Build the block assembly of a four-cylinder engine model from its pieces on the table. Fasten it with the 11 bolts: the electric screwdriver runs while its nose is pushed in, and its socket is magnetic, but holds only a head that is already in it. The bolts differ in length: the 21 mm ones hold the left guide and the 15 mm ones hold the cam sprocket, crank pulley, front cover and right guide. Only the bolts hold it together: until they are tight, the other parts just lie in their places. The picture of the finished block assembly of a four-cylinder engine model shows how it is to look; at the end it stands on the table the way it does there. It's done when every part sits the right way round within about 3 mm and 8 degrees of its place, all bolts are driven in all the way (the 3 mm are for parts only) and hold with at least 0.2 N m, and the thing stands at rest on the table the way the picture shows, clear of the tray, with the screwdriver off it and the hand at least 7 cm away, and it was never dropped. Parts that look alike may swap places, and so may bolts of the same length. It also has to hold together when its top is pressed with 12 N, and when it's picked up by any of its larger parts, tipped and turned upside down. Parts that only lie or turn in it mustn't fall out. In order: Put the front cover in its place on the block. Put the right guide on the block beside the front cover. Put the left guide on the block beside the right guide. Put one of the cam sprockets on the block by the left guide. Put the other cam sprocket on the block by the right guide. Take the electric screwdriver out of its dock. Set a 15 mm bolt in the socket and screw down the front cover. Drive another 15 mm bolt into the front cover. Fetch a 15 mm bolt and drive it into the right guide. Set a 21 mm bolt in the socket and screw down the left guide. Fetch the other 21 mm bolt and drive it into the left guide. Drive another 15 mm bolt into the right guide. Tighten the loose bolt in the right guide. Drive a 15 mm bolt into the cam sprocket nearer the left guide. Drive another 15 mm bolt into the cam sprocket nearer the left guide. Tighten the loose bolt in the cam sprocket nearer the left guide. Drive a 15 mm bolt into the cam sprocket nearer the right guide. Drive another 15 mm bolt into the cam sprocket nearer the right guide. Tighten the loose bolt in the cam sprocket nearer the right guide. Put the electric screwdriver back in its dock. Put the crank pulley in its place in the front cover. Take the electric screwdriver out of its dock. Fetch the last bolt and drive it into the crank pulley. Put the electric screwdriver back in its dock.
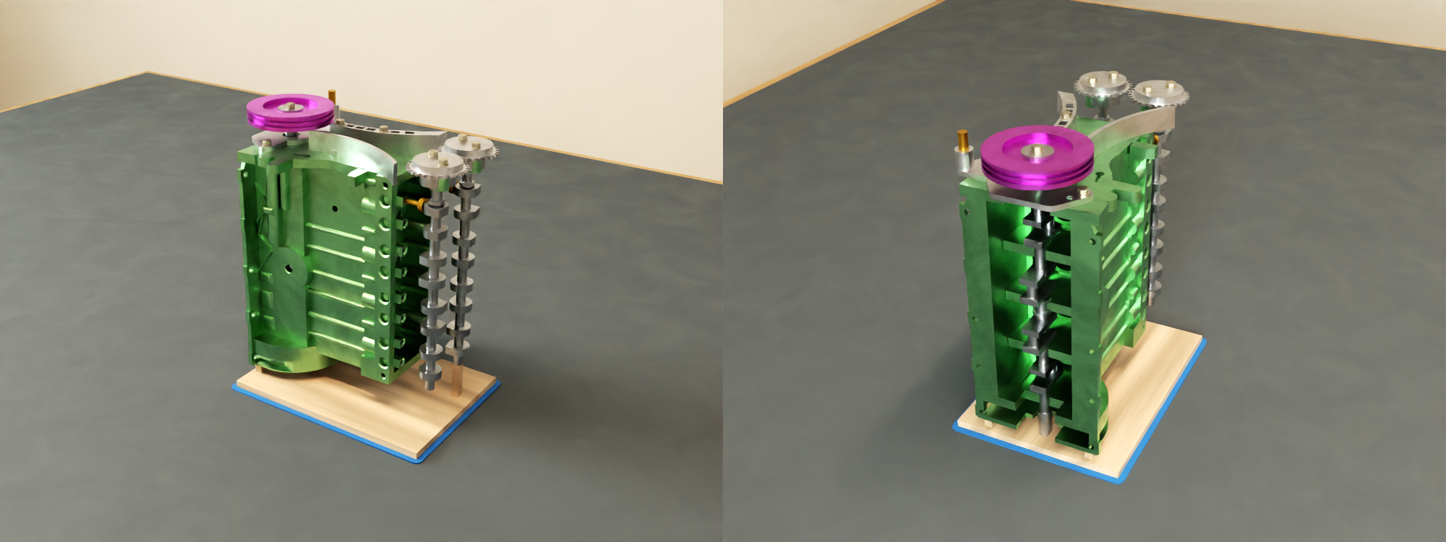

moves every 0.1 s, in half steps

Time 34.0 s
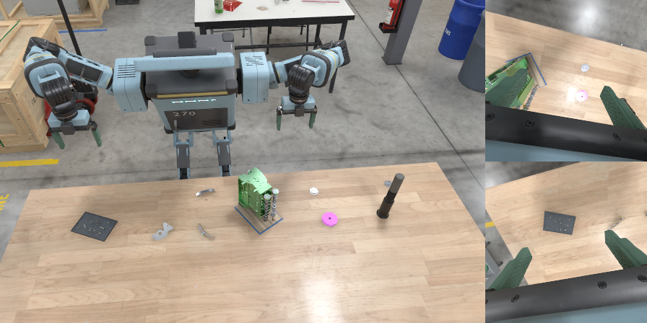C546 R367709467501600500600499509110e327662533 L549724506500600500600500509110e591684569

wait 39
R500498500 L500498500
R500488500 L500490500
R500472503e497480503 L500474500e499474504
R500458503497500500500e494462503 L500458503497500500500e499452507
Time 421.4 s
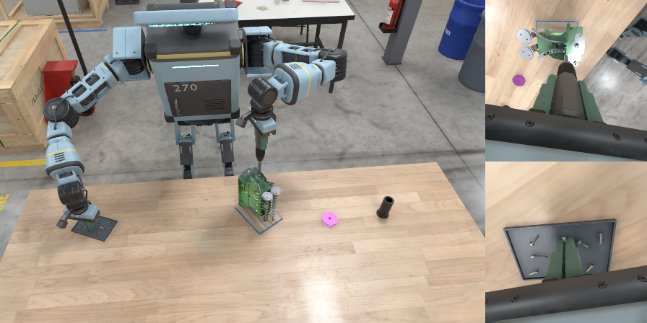C546 R353799446500600500401500517002e333712513 L516717476501600500458500591031e577667522

L500510500
hold
hold
hold
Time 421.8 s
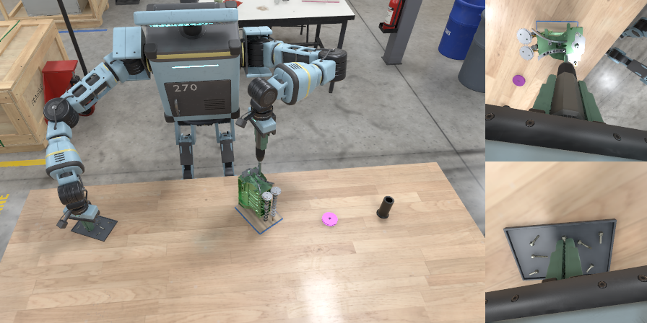C546 R353799446500600500401500517002e333712513 L516717476501600500458500591031e577667522

L501510499
hold
hold
L500510500
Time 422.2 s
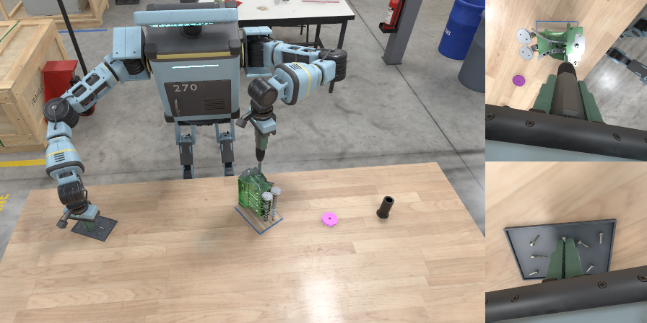C546 R353799446500600500401500517002e333712513 L516717476501600500458500591031e577667522

hold
hold
L501510499
hold
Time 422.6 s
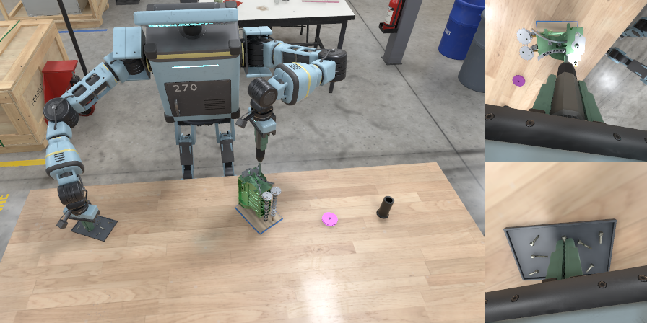C546 R353799446500600500401500517002e333712513 L516717476501600500458500591031e577667522

L500512500
R501494499
R503484500
R511470502499496499500 L501510499
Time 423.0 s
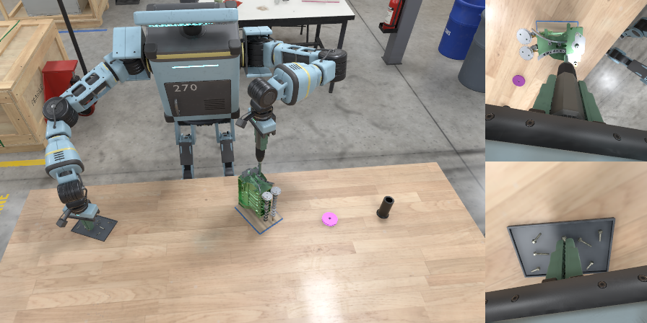C546 R353796446500600499401500517002e333711513 L516717476501600500458500591031e577668522

R523460505496490496500
R543456507491480492500
R563454509487472488500 L500512500
R580456511482466487500
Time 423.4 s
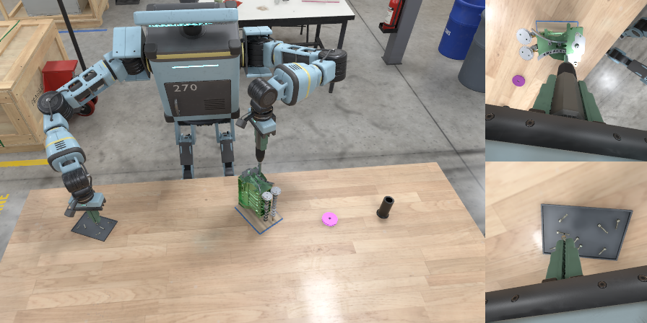C546 R364787448507599492400507500002e328707517 L516717476501600500458500591031e577668522

R591460513480462484500
R595460515481460482500
R593458515481460482500
R597458516478460482500
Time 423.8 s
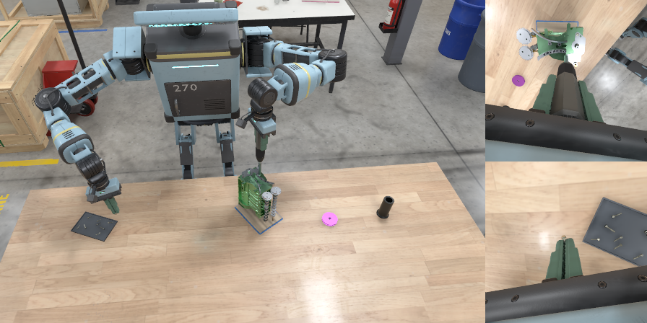C546 R382779451521596482405516472002e326706520 L516718476501600500457500590031e577668522

R596462518478462482500
R597460516480460484500e503496494
R595460515481460482500
R597458516481460482500
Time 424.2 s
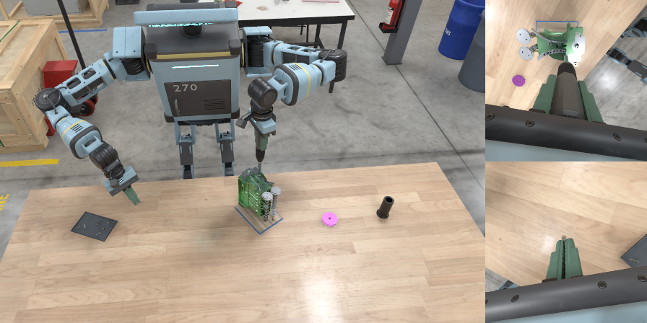C546 R405769455541588476423520440002e326705519 L516718476501600500458500591031e577668522

R593462518480460484500
R594462519478460482500
R596460520478460482500
R594458522480460484500e523506475
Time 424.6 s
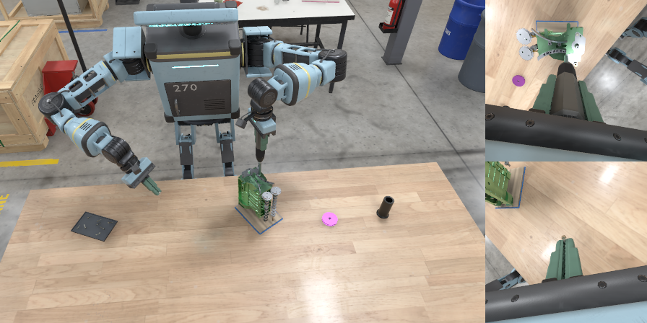C546 R426760459559578478447516417002e330708516 L516718476501600500458500591031e577668522

R594458522480460484500
R594458522480460484500
R592460525481460482500
R584462521482464484500
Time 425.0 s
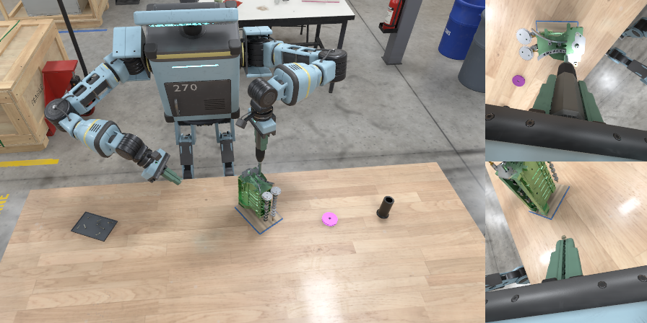C546 R443752464572568485472508404002e337710509 L516718476501600500458500591031e577668522

R573470516482470487500e536508470
R554478512487478491500
R533484509494486495500
R514490502497494497500
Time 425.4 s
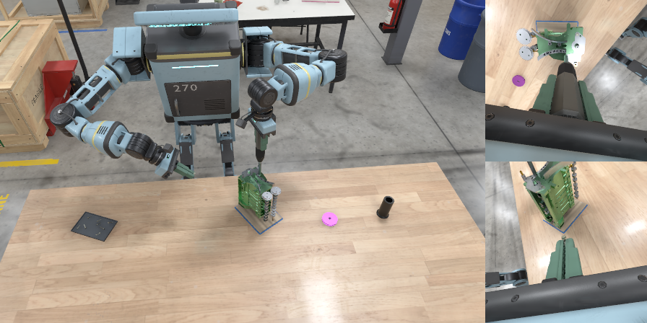C546 R456746467579561493490501400002e343711504 L516718476501600500458500591031e577668522

R503498500499498499500
hold
hold
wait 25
R501500499
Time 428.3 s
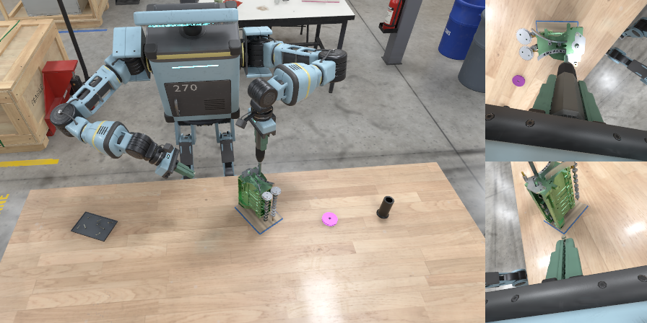C546 R456746467579561493491500400002e343712504 L516718476501600500458500591031e577668522

R508498500 L500508500
R518496501 L500504500
R531494502 L500496500
R541492503 L500488500
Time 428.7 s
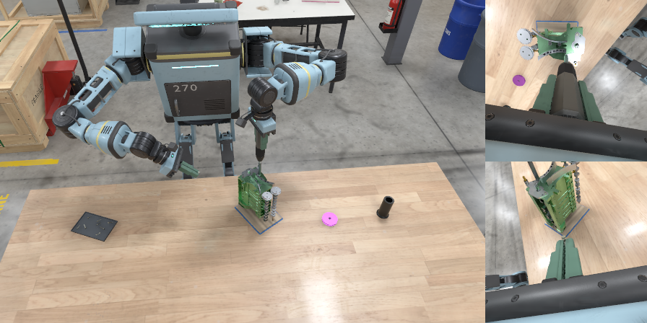C546 R461745468579561493491500400002e346712502 L516717476501600500458500591031e577667522

R547488502 L497476497500500503500
R545482501 L490460496502500507500
R535480500 L473454491501500517500
R521484501 L458460483502500527500
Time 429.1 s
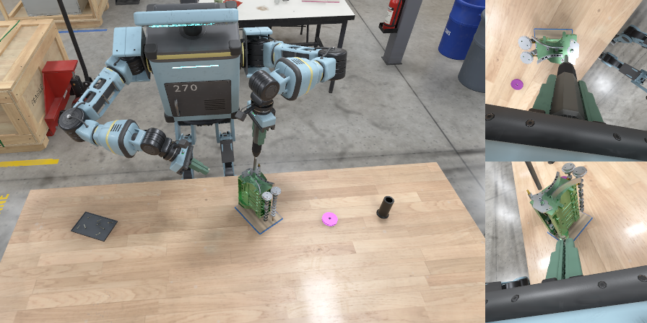C546 R469741468579561493491500400002e353711497 L512709474492600501458496591031e576666522

R510488501 L441468473503500538500
R503492500 L427474467505500545500
R501496499 L427478470505500545500
L435480476502500540500
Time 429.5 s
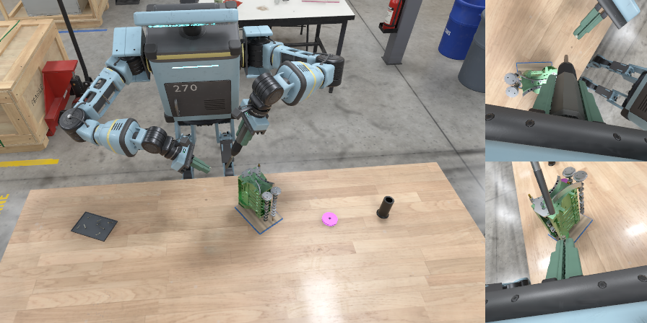C546 R470740468579561493491500400002e354711496 L497704468461592504462480590031e574670518

L454484482501500528500e493512490
R500500503 L471490490502500518500
L487496496502500510500
L496500499
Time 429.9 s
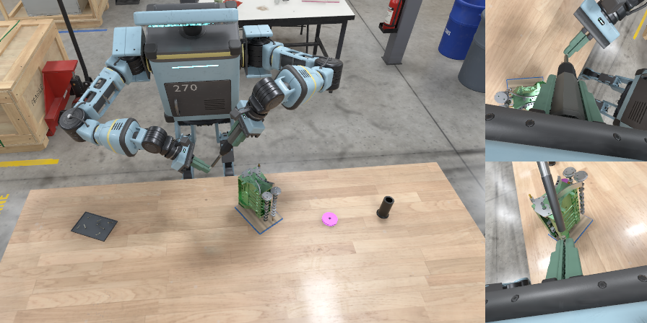C546 R470740468579561493491500400002e354711497 L492702466451587505464475590031e572672516

R500500500
hold
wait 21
R503494500
R508490500
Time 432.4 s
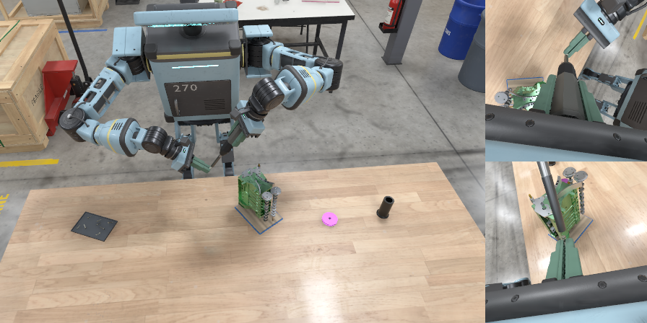C546 R470739468579561493491500400002e354710496 L492702466451587505464475590031e572672516

R510488501
R508492500
R501494501
R497492503
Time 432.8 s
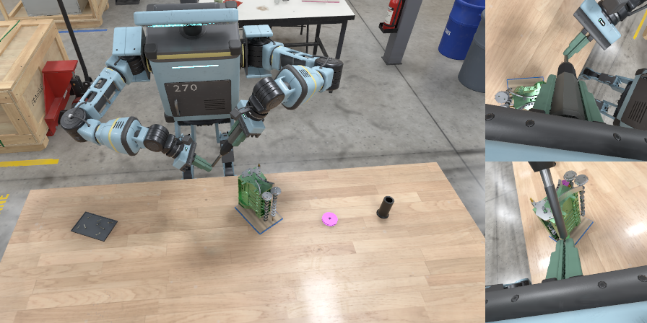C546 R472738468579561493491500400002e356710495 L492702466451587505464475590031e572672516

R499496501
R506500497
R506500500
R499498504
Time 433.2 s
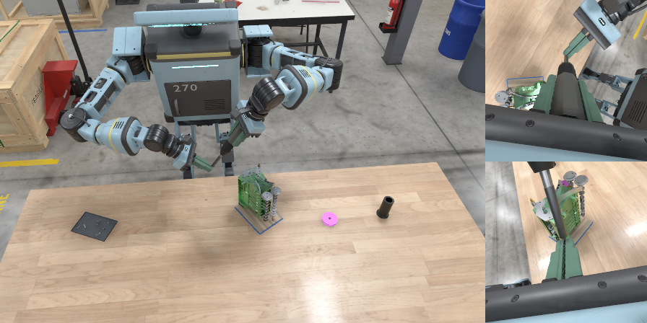C546 R472738468579561493491500400002e356710495 L492702466451587505464475590031e572672516

R494496503
R494496497
R500496497
R506498500
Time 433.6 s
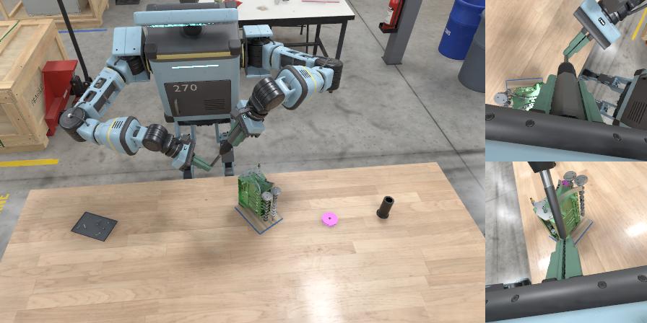C546 R471737468579561493491500400002e355710496 L492702466450586505465474590031e572672516

R507494501
R507488501 L499500501
R506486500
R504488501500500497500
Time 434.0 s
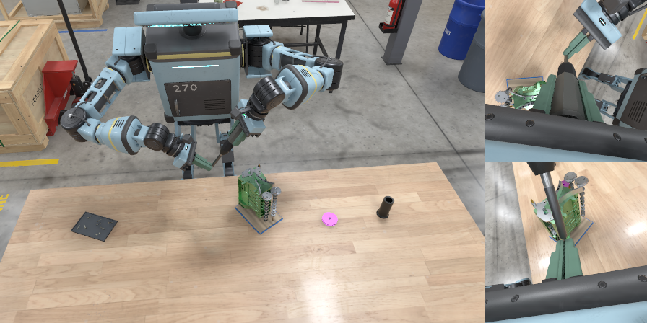C546 R472737468578562493491500400002e356709495 L492701466451587505465475590031e572672516

R507490501499500486500
R510488501497500470500e484526518
R508488500498500473500
hold
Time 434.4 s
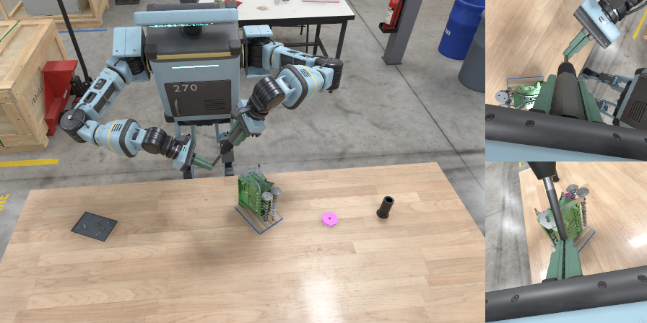C546 R473736468585551492490501400002e354713497 L492701466451587505464475590031e572672516

R500498500
R497504500
R497506500
hold
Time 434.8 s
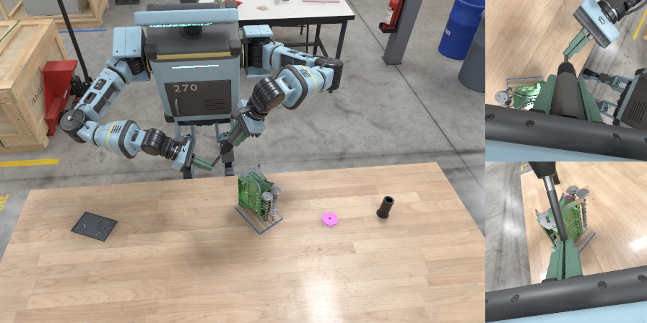C546 R473737468586550492490501400002e353714498 L492702466451587505464475590031e572672516

hold
hold
hold
hold
hold
hold
R500498500
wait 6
R501500501500500500515
R501500501500500500513
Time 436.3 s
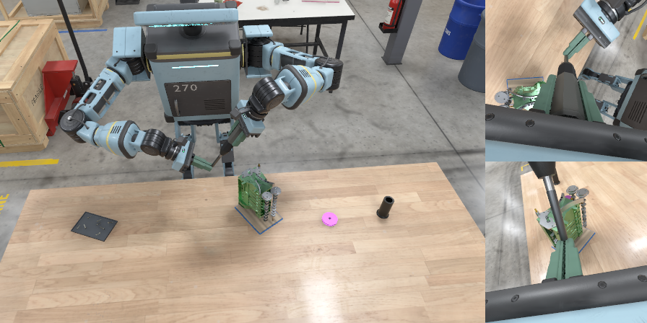C546 R473737468586550492490501400002e353714498 L492702466451587505464475590031e572672516

hold
R500500500
hold
hold
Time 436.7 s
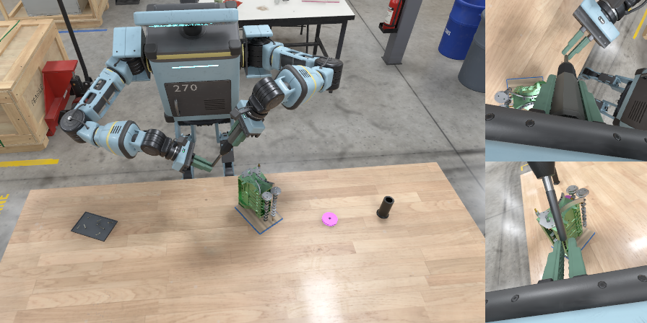C546 R473737467586550492490501400015e353714498 L492702466451587505465475590031e572672516

hold
hold
hold
hold
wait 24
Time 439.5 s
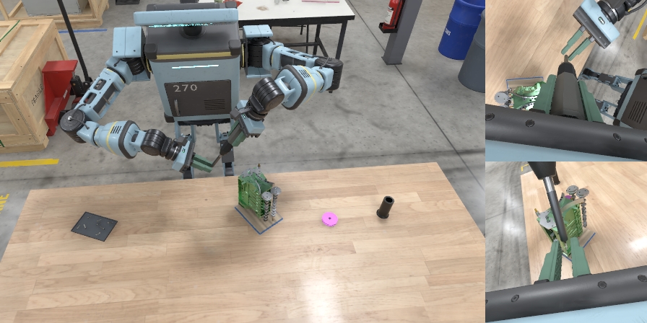C546 R473737468586550492490501400015e353714498 L492702466451587505464475590031e572672516

R497498500 L506498500500500497500
R494496500 L518500498498500490500
R486494501 L537502496498500479500
R472494501500500503500 L563504490496500461500
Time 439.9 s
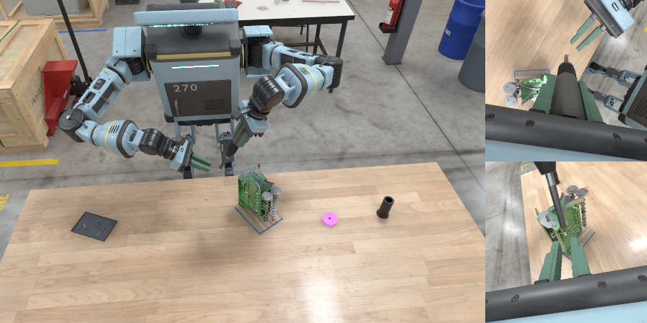C546 R470736468586550492490501400015e352713499 L498703465462592504462480590031e572670517

R457498499502502507500 L579504488495500449500
R445508495503504511500 L582510488495500449500
R433522490505506515500 L572514493497500456500e494474503
R423536486506508520500e460482523 L548522495497500470500
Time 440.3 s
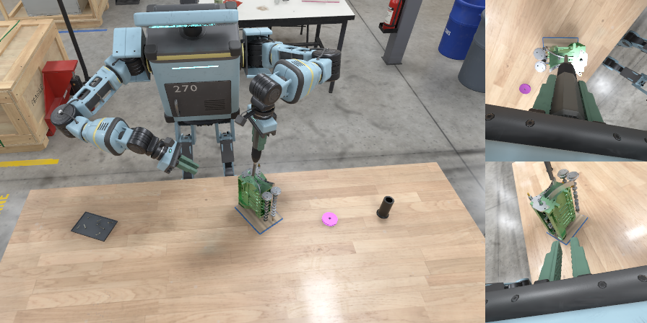C546 R458739466581558491487503401015e344711502 L514706463496600501458497591031e570664517

R414546484508508524500 L527524498497500483500
R411542478507508525500 L508516500498500493500
R412552481509510525500 L503520500
R411546478508510524500
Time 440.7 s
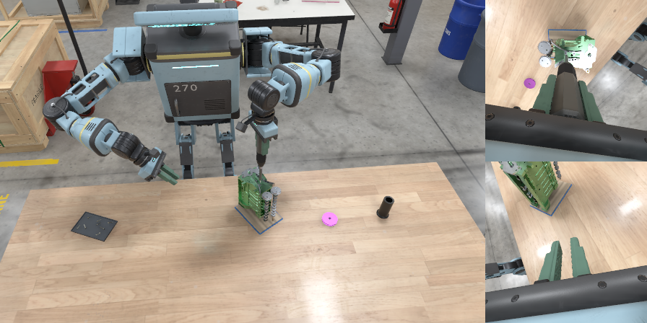C546 R439749462568572489479505402015e337707508 L516710463501600500458500591031e570664517

R410546479507510525500
R410546482508510527500
R410544482508510527500e482484513
R412546481507508525500
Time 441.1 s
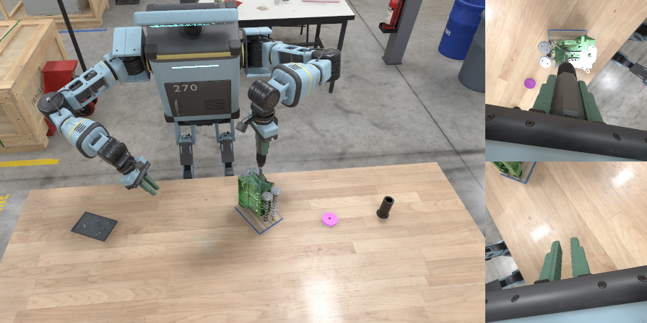C546 R419759458552585489471506404015e332705512 L516710463501600500458500591031e570664517

R410548479507508525500
R410550482508510524500
R410548485508510524500
R409544484508510527500
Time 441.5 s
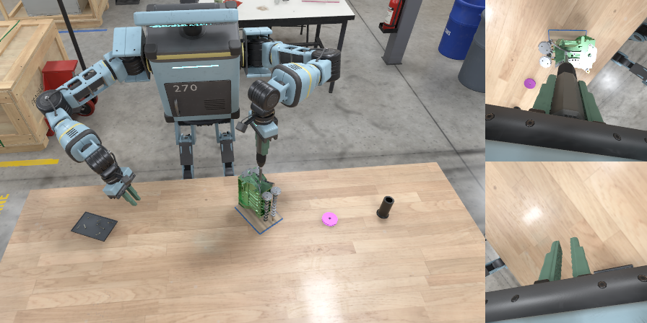C546 R402768454538592491465506407015e329704514 L516710463501600500458500591031e570664517

R407544480508510527500
R413544479507510525500e503496497
R414546484507508525500
R413542485507508525500
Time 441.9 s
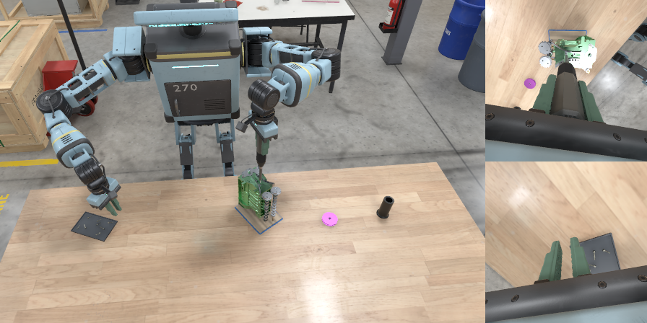C546 R380779449517598495457503410015e330704514 L516710463501600500458500591031e570664517

R415540489508510524500
R422534487507508522500
R435528491505506518500
R454520493502504513500
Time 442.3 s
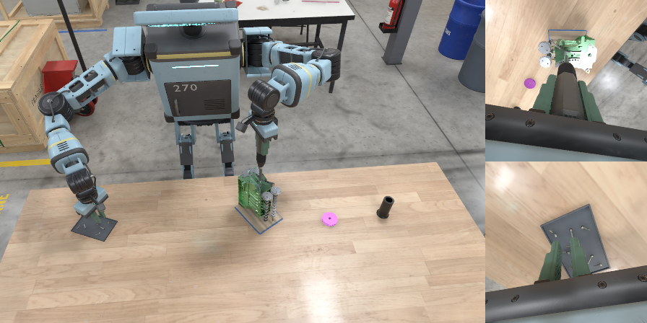C546 R365786447503600499451501413015e331705513 L516710463501600500458500591031e570664517

R476512497500504508500
R491506498502502504500
R499502499
hold
